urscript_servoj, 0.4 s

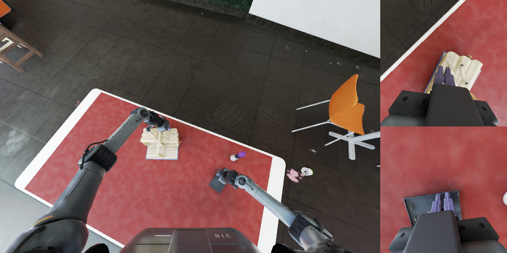R joints -7 35 -48 78 -19 -32 16, 229 -219 25, 13 18 -97, 80 -60 0, 10. L joints 42 21 -57 49 -57 -20 17, 543 157 180, 9 -31 -95, -97 -26 0, 6. Torso joints 702. Base. Head 0 69. Camera 216 0 1049, 36 0 -93, 0 -100 0
servoj([-0.1280, 0.6092, -0.8401, 1.3681, -0.3248, -0.5541, 0.2795]) # right
rq_move(229) # right
servoj([0.7406, 0.3736, -1.0014, 0.8556, -0.9971, -0.3439, 0.2989]) # left
rq_move(238) # left
set_torso([0.702])
set_base([0.000, 0.000, 0.0000])
set_head([-0.0011, 1.1997])

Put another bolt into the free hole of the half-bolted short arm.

servoj([-0.1243, 0.6029, -0.8424, 1.3520, -0.3216, -0.5458, 0.2741]) # right
rq_move(228) # right
servoj([0.7414, 0.3638, -1.0061, 0.8332, -0.9866, -0.3369, 0.2865]) # left
rq_move(255) # left
set_base([0.000, 0.000, 0.0002])
set_head([0.0008, 1.1994])
